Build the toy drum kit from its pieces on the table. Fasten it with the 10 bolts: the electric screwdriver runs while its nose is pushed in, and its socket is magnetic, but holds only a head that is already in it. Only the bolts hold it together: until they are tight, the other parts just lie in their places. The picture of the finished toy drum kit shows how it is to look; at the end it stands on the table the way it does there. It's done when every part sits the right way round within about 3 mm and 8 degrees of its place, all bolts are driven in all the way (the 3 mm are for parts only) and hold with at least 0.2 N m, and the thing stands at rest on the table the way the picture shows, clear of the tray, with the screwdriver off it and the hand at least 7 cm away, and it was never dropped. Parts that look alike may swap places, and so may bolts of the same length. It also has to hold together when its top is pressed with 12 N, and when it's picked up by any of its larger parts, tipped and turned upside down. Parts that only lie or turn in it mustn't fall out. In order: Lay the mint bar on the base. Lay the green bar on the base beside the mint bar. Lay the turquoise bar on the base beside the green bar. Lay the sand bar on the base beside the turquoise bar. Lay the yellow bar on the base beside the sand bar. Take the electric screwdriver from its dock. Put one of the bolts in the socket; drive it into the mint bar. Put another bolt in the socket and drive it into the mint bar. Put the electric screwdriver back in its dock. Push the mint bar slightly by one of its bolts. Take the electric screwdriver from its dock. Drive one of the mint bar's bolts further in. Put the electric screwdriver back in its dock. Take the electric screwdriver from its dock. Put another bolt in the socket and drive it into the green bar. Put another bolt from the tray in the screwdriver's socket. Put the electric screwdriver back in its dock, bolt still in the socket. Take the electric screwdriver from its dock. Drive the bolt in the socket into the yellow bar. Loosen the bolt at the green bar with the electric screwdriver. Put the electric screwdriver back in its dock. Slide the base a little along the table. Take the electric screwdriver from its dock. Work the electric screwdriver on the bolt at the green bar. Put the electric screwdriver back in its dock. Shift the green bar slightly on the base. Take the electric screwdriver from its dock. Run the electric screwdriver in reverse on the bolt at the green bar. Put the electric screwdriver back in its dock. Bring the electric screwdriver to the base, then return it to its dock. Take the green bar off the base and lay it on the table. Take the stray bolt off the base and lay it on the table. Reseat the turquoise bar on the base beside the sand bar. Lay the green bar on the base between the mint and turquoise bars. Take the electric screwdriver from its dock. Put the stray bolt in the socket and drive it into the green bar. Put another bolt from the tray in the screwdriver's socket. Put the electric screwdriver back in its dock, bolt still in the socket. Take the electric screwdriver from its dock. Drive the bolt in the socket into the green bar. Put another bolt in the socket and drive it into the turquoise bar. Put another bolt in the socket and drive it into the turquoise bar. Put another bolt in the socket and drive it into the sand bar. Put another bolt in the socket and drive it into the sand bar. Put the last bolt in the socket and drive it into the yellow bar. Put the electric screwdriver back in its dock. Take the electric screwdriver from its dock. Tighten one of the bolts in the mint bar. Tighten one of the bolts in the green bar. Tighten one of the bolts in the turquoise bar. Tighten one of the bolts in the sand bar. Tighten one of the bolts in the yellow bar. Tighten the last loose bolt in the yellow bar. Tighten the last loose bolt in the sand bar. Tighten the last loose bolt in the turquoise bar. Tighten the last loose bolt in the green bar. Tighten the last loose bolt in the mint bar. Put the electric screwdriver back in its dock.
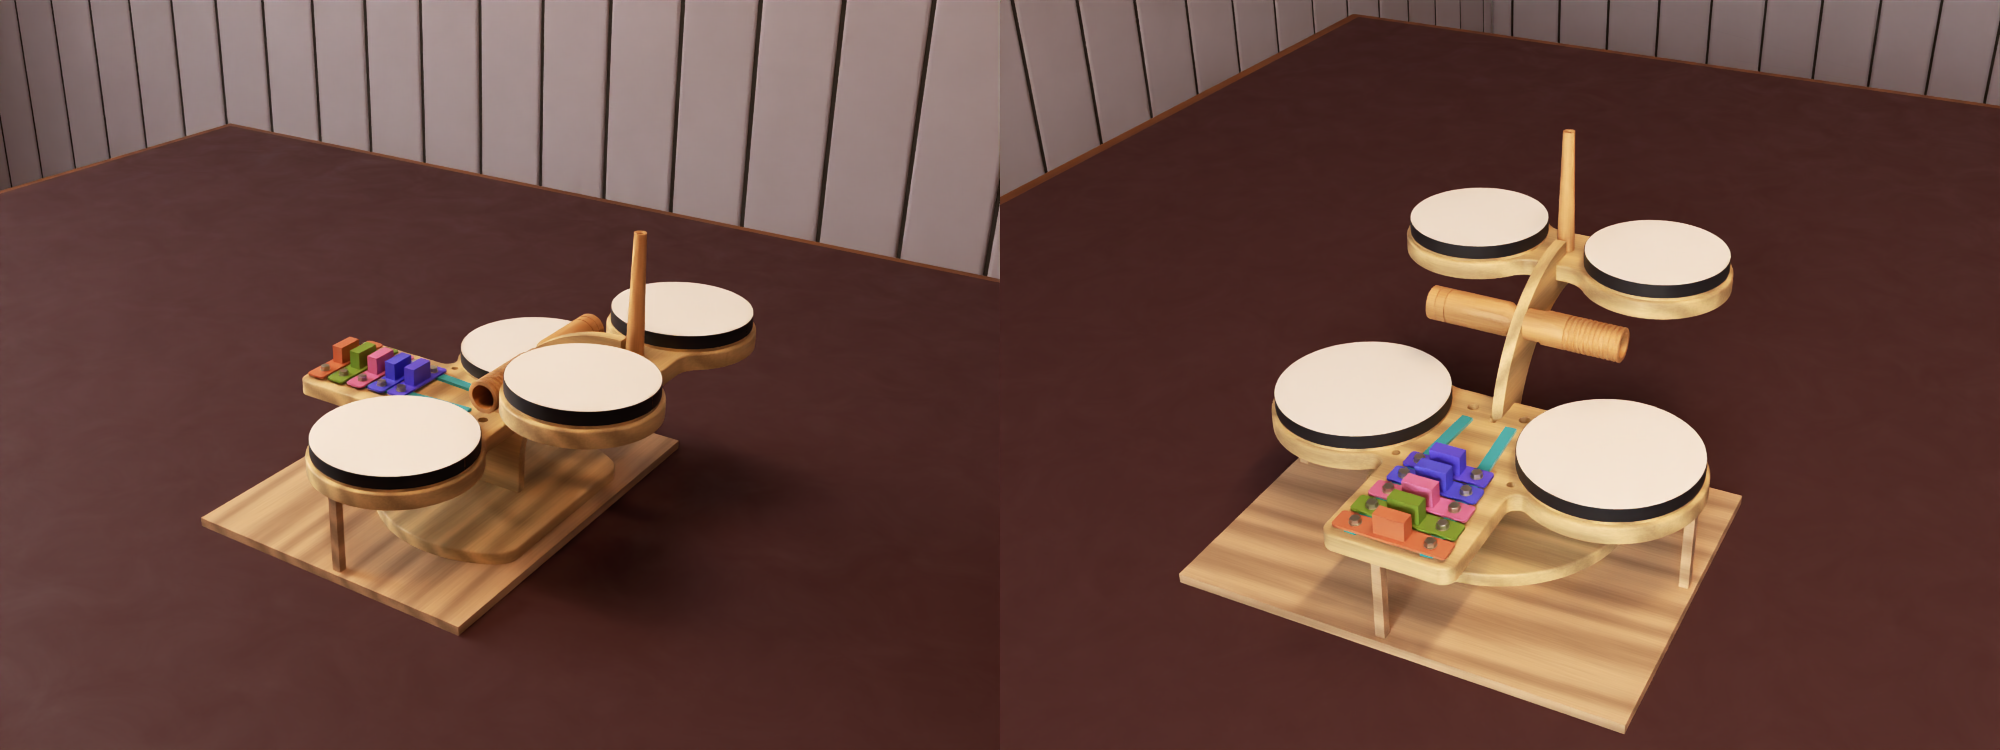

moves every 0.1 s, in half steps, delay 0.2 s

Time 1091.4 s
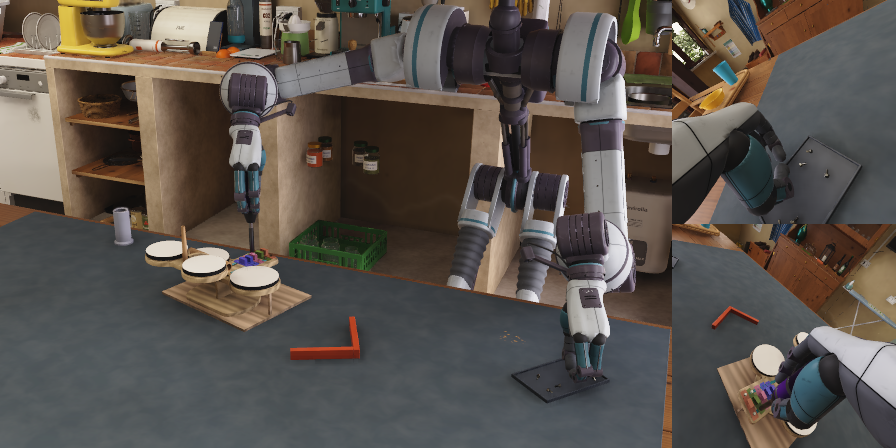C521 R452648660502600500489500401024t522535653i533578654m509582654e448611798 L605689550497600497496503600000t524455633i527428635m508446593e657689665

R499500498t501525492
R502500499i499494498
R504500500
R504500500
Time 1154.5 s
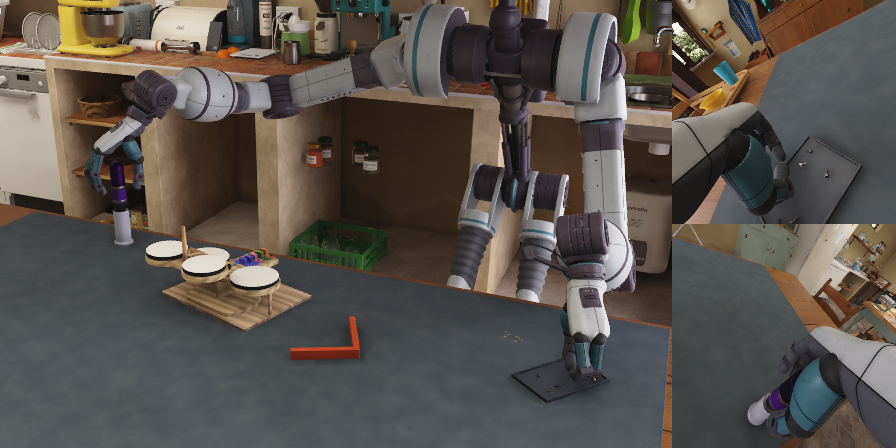C521 R364653716504600497406502466064t521516653i534600654m509601654e458621814 L605689550497600497496503600000t524455633i527428635m508446593e657689665

R499436503t500498500i500502500m500501500
R498434504t500495500i500506500m500505500
R498436504t500494500i500506500m500506500
R500448504501500502500m500504500
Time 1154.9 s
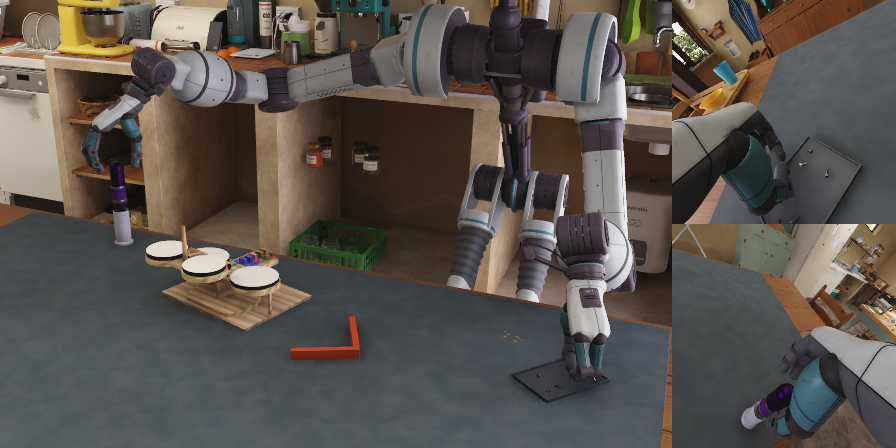C521 R364639716504600497406503466067t521514653i534602654m509602654e456616813 L605689550497600497496503600000t524455633i527428635m508446593e657689665

R503464505505500504500
R505484504503500505500
R505494504503500505500
hold
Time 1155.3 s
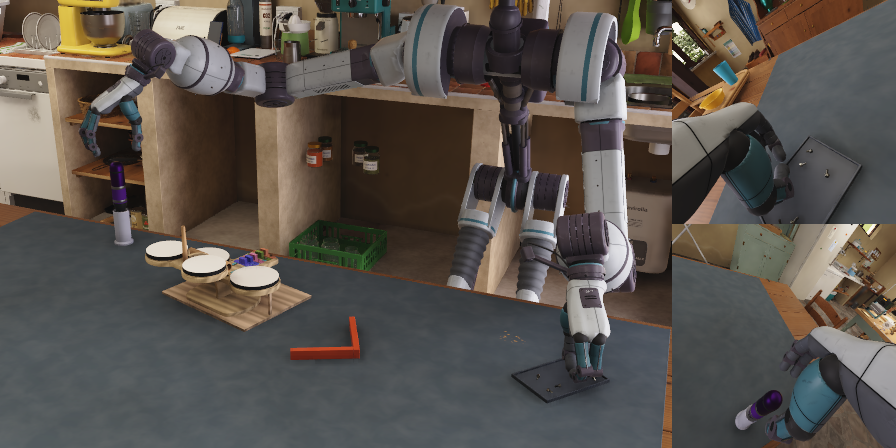C521 R364631717501600499406501466075t521510653i534606654m509606654e455613813 L605689550497600497496503600000t524455633i527428635m508446593e657689665

hold
hold
hold
hold
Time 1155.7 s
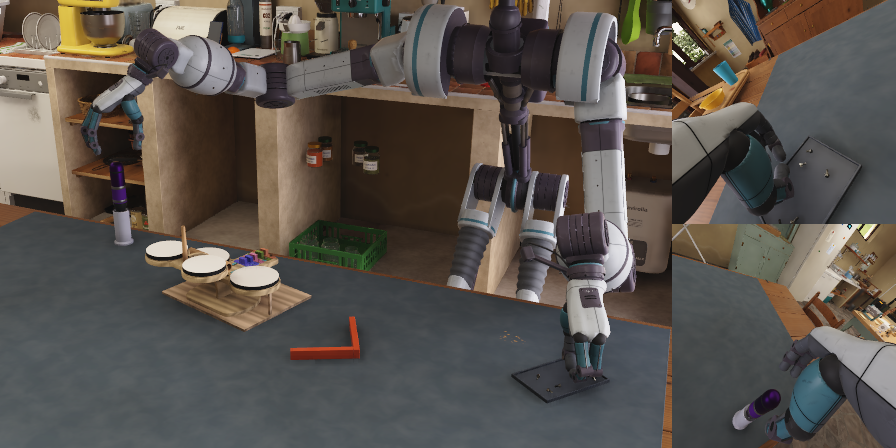C521 R364631718500600500406500466075t521510653i534606654m509606654e455614814 L605689550497600497496503600000t524455633i527428635m508446593e657689665

hold
hold
hold
hold
hold
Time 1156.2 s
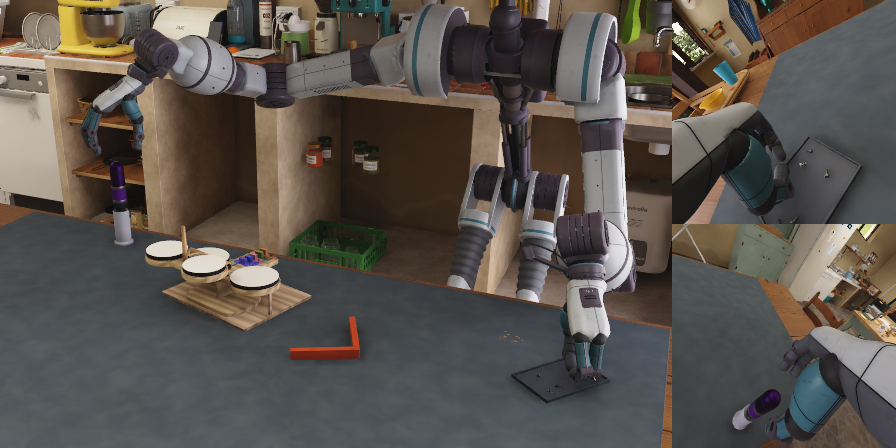C521 R364631718500600500406500466075t521510653i534606654m509606654e455614813 L605689550497600497496503600000t524455633i527428635m508446593e657689665

hold
hold
hold
hold
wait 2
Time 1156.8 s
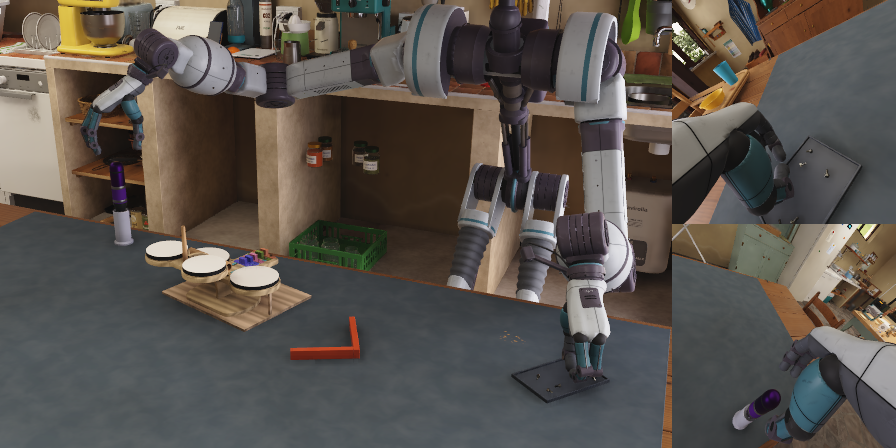C521 R364631718500600500406500466075t521510653i534606654m509606654e455614813 L605689550497600497496503600000t524455633i527428635m508446593e657689665

hold
R499504498t501505500i500496500m500497500
R499512498i500494500m500495500
R496524498498500501500t500505500m500495500e503504505
R495538496t500504500i500499500m500499500
R496550498t500510499i500496500m500496499
